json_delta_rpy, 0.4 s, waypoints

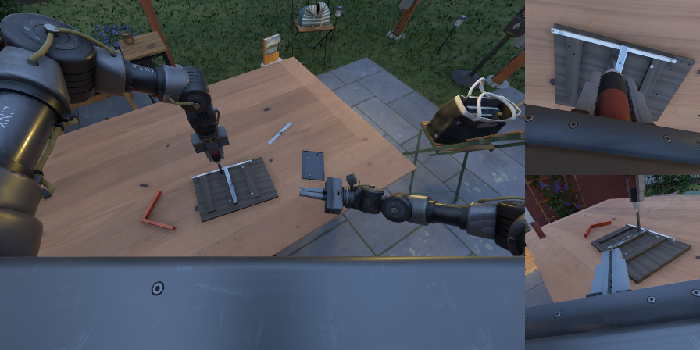R 402 -137 141, 17 98 -9, 99 -17 0, 2. L 545 169 145, 0 0 -100, 34 -94 0, 32. Base. Head 0 60. Camera 116 -1 752, 50 0 -87, 0 -100 0

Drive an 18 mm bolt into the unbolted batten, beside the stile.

{"right": {"position": {"x": 0.6, "y": 0.6, "z": -0.2}, "grip": 0.01}, "left": {"position": {"x": -11.2, "y": 32.4, "z": -3.8}, "rotation": {"roll": -15.6, "pitch": -5.7, "yaw": 0.7}, "grip": 0.09}, "base": {"forward": -0.1, "left": 0.0, "turn_left": 0.0}, "head": {"pan": 0.1, "tilt": -0.1}}
